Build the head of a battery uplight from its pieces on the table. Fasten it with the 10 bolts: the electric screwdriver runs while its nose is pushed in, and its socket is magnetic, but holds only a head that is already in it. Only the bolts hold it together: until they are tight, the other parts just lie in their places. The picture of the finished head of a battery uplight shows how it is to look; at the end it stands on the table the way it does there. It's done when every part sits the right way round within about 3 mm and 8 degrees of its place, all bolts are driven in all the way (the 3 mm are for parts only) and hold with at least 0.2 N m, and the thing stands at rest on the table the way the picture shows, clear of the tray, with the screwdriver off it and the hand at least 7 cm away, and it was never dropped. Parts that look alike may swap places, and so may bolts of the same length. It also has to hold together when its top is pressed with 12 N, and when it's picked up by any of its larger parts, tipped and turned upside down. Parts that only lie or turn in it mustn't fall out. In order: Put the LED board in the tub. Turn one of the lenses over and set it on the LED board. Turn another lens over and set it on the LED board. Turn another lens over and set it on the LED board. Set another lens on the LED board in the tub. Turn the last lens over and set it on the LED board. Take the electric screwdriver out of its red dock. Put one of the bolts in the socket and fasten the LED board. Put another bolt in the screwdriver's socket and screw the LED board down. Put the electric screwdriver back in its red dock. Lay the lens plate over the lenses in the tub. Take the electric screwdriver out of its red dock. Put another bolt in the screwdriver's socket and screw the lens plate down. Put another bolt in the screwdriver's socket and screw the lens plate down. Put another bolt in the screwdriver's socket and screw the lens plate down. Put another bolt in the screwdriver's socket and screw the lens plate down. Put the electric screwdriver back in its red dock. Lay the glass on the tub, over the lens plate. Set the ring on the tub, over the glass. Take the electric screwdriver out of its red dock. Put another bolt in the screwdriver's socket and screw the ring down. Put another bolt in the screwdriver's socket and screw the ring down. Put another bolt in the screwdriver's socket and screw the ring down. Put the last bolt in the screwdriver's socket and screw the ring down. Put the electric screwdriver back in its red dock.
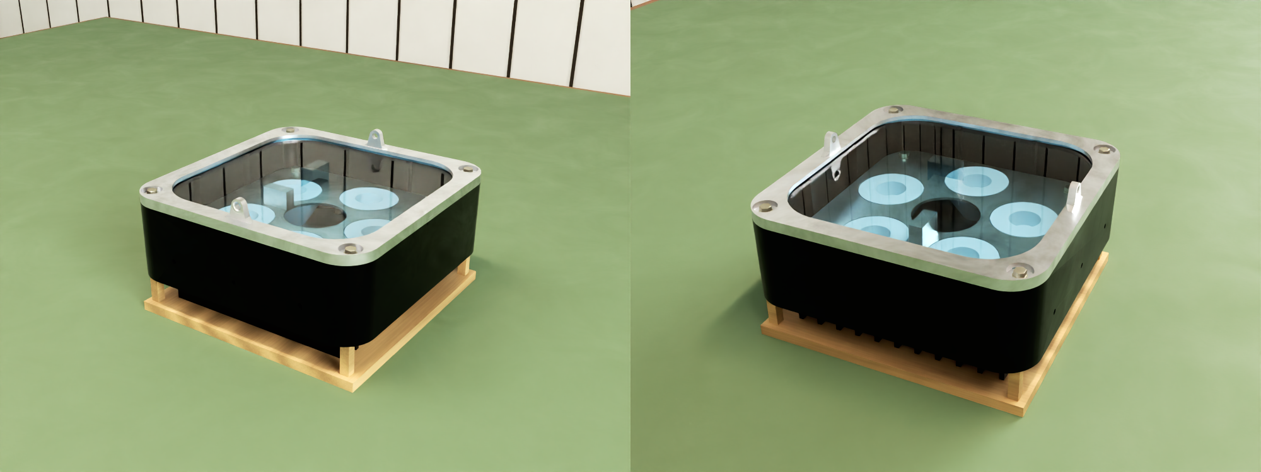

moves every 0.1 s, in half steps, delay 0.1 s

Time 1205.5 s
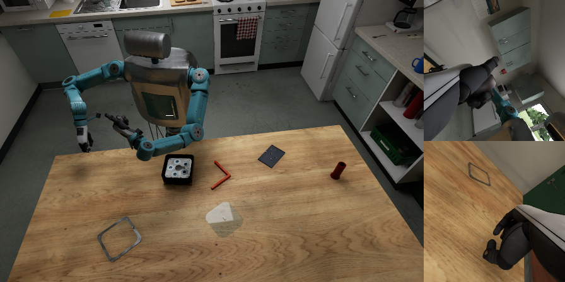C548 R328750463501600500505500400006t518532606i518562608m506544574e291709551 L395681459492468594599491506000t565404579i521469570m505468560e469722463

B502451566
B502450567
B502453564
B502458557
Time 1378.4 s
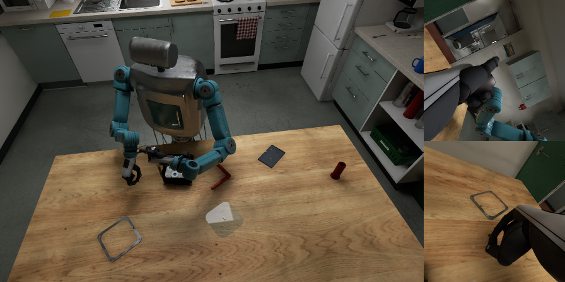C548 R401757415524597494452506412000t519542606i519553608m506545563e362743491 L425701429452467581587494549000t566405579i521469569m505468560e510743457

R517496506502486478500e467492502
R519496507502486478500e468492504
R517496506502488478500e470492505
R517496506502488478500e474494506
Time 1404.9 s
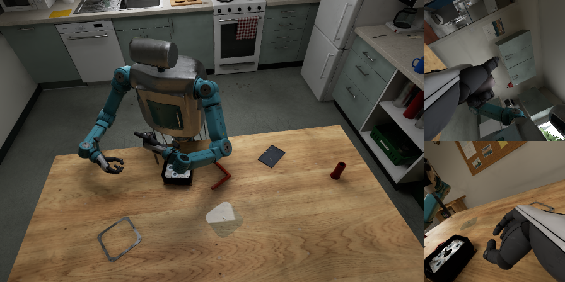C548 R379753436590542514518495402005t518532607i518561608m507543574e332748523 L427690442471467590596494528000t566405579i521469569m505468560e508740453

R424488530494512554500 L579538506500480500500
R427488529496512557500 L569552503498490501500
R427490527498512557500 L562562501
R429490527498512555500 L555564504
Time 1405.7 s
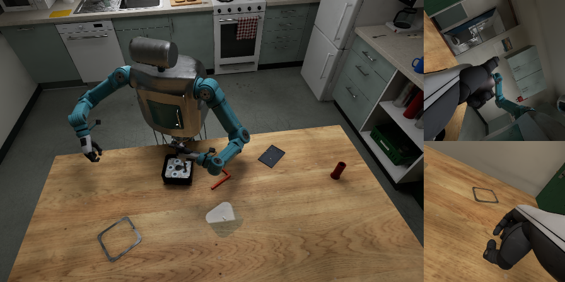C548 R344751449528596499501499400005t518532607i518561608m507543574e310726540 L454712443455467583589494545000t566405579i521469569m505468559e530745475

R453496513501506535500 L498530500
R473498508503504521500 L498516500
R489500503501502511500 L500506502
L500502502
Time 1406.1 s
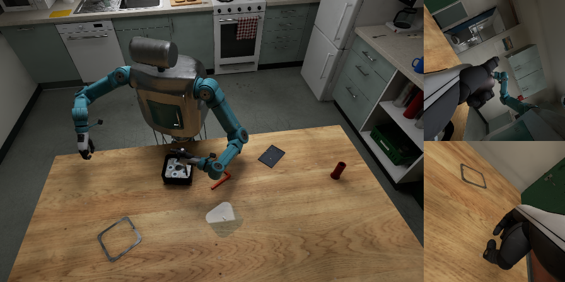C548 R333750452501600500495500400005t518532607i518561608m507543574e307721541 L454719443456467584589495545000t566405579i521469569m505468559e529747477

hold
hold
hold
hold
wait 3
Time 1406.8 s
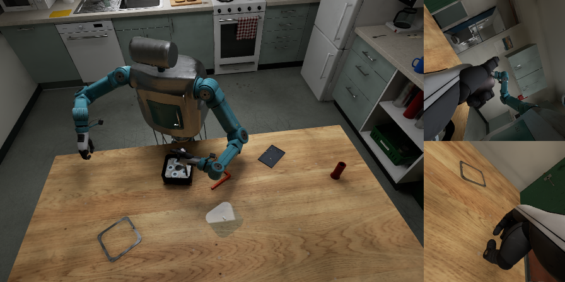C548 R333750452500600500495500400005t518532607i518561608m507543574e307721541 L454719443456467584589495545000t566405579i521469569m505468559e529747477

hold
L500498500500500498500
hold
hold
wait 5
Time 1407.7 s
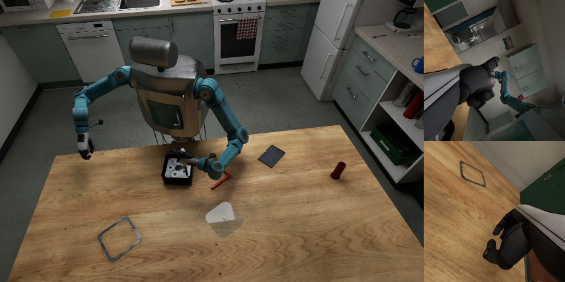C548 R333750452500600500495500400005t518532607i518561608m507543574e307721541 L454719443456467584589494545000t566405579i521469569m505468559e529747477

hold
hold
hold
hold
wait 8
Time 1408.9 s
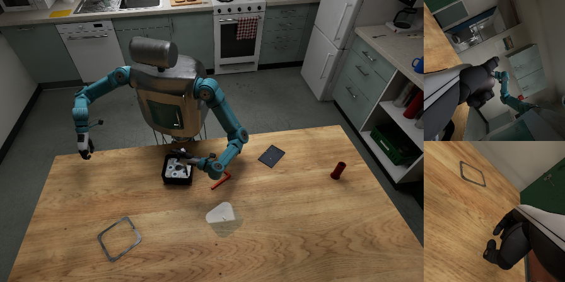C548 R333750452500600500495500400005t518532607i518561608m507543574e307721541 L454719443456467584589494545000t566405579i521469569m505468559e529747477

hold
hold
hold
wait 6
L500502502
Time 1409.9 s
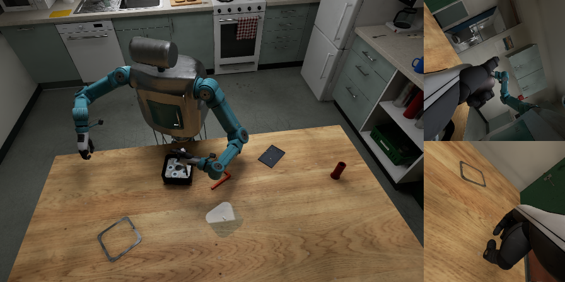C548 R333750452500600500495500400005t518532607i518561608m507543574e307721541 L454719443456467584589494545000t566405579i521469569m505468559e529747477

L500504502
L499506504
L499508504
L499506504
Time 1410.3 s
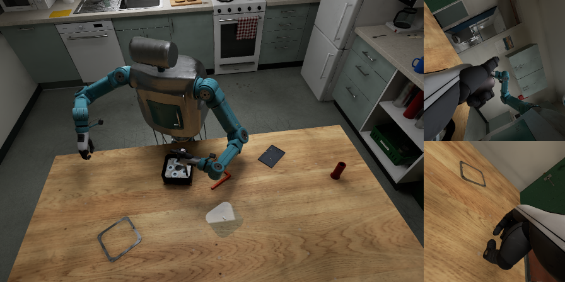C548 R333750452500600500495500400005t518532607i518561608m507543574e307721541 L454720443456467584589494545000t566405579i521469569m505468559e529747477

hold
L500500500
L500500498
hold
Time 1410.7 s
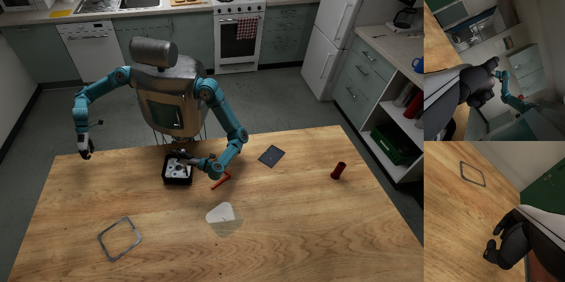C548 R333750452500600500495500400005t518532607i518561608m507543574e307721541 L454721443456467584589494545000t566405579i521469569m505468559e529747478

L502500500
L501500502
L500500502
L498500501
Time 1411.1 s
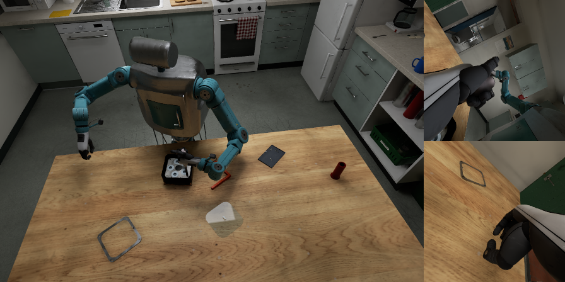C548 R333750452500600500495500400005t518532607i518561608m507543574e307721541 L454721444456467584589494545000t566405579i521469569m505468559e529747478

L498500500
hold
L500498498
hold
L500500500
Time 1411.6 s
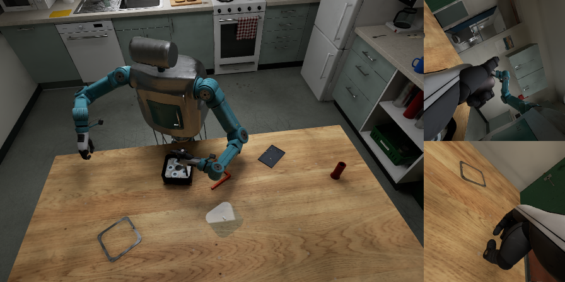C548 R333750452500600500495500400005t518532607i518561608m507543574e307721541 L454721443456467584589494545000t566405579i521469569m505468559e529747478

hold
hold
L500500500
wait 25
L500502502
L500504502
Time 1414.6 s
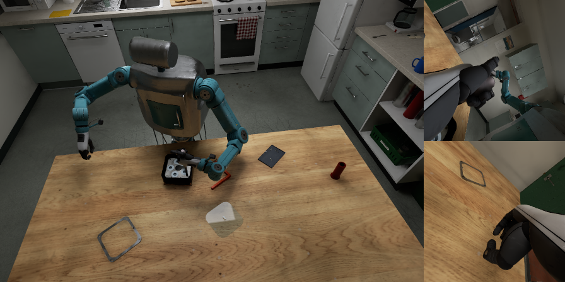C548 R333750452500600500495500400005t518532607i518561608m507543574e307721541 L454721443456467584589494545000t566405579i521469569m505468559e529747478

L500504502
hold
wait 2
L498500500
hold
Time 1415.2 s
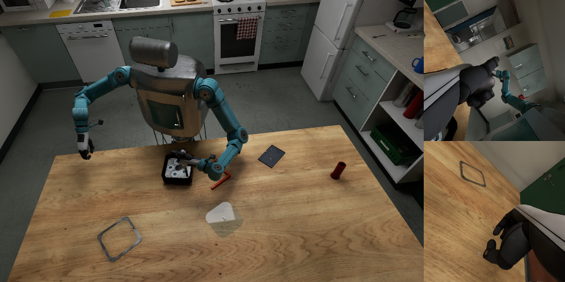C548 R333750452500600500495500400005t518532607i518561608m507543574e307721541 L454722444456468584589494545000t566405579i521469569m505468559e529747478

L500500498
hold
L502500500
L500500502
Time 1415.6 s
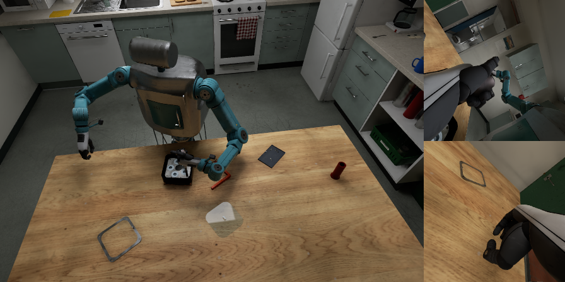C548 R333750452500600500495500400005t518532607i518561608m507543574e307721541 L454722443456468584589494545000t566405579i521469569m505468559e528747478

hold
hold
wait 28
L500502502
hold
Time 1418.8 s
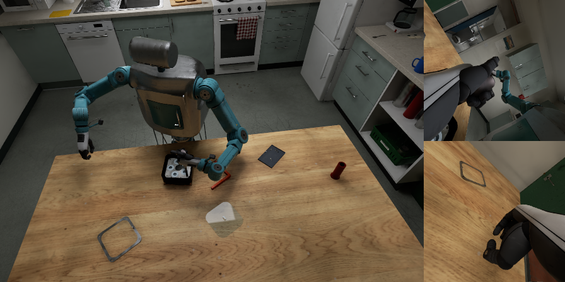C548 R333750452500600500495500400005t518532607i518561608m507543574e307721541 L454722444456468584589494545000t566405579i521469569m505468559e529747478

hold
L498504500
L500506500
L500506500
L500508500
L500508500
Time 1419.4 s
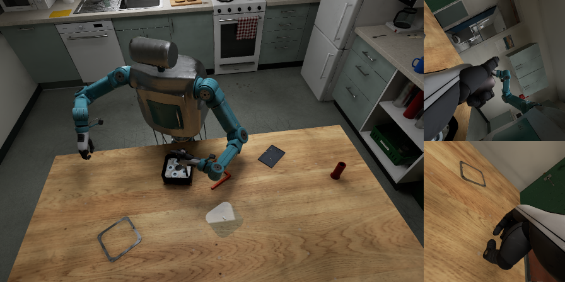C548 R333750452500600500495500400005t518532607i518561608m507543574e307721541 L454723444456468584589494545000t566405579i521469569m505468559e529748478

L500508500
L500510500
hold
hold
